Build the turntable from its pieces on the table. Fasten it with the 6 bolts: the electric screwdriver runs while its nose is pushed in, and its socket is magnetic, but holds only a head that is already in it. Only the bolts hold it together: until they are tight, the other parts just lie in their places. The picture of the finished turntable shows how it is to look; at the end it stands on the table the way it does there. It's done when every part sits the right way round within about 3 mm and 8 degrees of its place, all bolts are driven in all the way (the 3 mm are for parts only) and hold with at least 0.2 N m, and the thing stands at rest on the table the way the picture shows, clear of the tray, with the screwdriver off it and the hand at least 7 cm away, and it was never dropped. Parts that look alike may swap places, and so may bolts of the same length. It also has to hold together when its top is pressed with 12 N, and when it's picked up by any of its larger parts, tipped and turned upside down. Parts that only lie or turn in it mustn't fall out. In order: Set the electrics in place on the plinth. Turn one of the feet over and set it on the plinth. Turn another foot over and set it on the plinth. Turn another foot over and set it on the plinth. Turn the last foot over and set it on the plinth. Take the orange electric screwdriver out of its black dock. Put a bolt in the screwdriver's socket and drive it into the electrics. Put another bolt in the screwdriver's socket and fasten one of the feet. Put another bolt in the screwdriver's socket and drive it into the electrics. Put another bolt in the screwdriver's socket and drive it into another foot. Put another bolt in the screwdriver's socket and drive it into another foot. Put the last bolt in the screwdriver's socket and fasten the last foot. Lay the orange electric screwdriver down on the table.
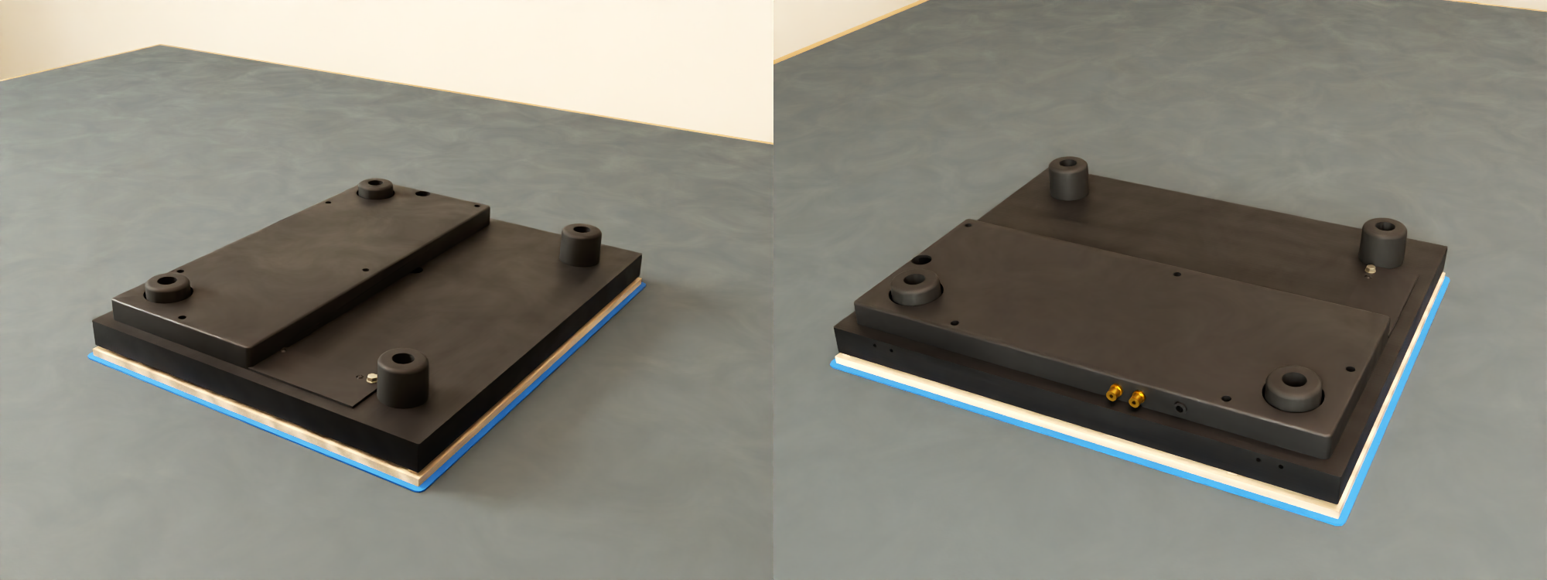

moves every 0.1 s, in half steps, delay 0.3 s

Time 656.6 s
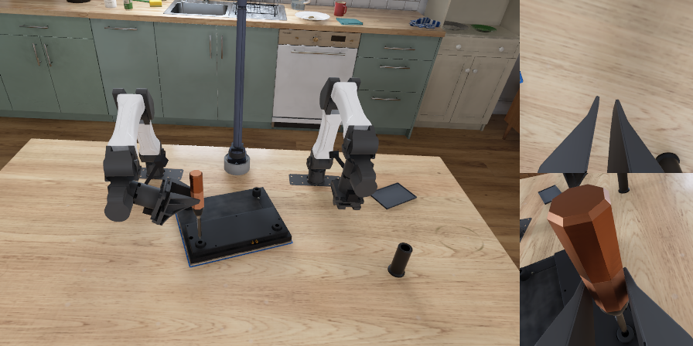C536 R466657440592539505506500400032 L565683469498600503600502507015

R500464500
L500496497
hold
hold
hold
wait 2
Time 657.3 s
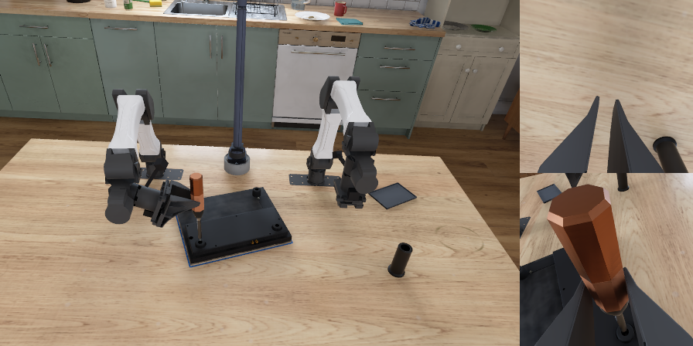C536 R466659440592539505506500400032 L568682468501600499600499502015

hold
hold
hold
hold
hold
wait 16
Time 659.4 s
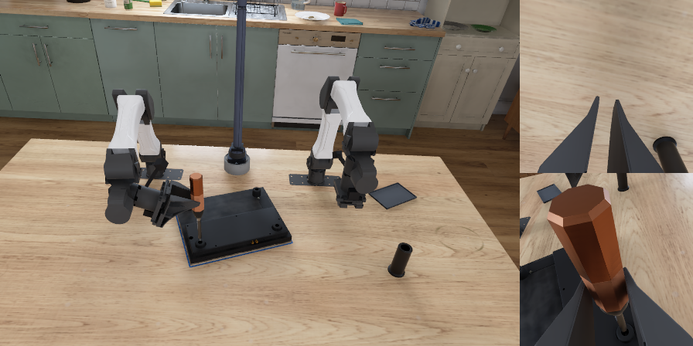C536 R466659440592539505506500400032 L568682468501600499600499502015

R501464501
R504466504
R507470504495496487500
R504472504
R503472503495496485500
R503474503
R504478504
